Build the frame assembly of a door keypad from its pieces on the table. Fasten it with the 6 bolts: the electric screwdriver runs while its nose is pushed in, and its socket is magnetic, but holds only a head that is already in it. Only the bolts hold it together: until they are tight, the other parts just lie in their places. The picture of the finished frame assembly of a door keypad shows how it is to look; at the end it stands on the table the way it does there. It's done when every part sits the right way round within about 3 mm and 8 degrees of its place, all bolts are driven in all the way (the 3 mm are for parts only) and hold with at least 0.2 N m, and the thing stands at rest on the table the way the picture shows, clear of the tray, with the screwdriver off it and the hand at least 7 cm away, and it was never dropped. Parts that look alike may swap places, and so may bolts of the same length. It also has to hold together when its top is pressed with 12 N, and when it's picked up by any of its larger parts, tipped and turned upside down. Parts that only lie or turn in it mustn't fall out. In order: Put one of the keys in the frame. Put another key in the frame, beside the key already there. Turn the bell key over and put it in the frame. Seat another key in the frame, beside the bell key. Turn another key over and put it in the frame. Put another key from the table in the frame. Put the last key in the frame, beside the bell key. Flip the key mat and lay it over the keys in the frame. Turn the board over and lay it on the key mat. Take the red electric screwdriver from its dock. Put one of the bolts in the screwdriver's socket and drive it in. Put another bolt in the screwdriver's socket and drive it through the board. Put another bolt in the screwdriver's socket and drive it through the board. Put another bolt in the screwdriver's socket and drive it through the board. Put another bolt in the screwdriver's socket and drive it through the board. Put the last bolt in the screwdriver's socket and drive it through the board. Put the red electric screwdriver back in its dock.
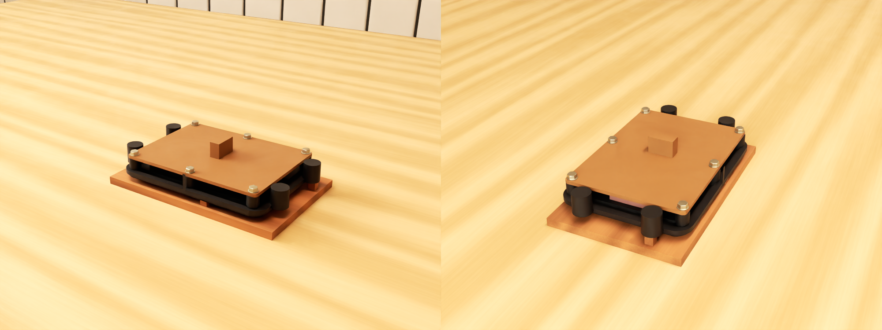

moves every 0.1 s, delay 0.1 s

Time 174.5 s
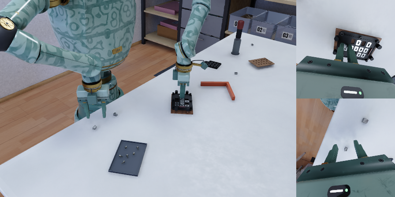C534 R451662463500600501600500506050e401567430 L537666504501600500490500401012e556566558

hold
hold
L500500500500500500514
L500500500500500500505
hold
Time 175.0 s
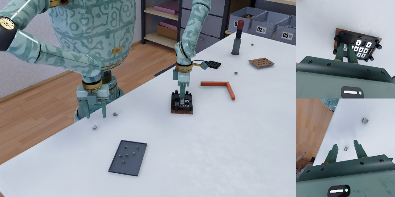C534 R451662463500600501600500506050e401567430 L537666504501600500490500401026e556566558

hold
hold
L500497500
L499493499
L499488499
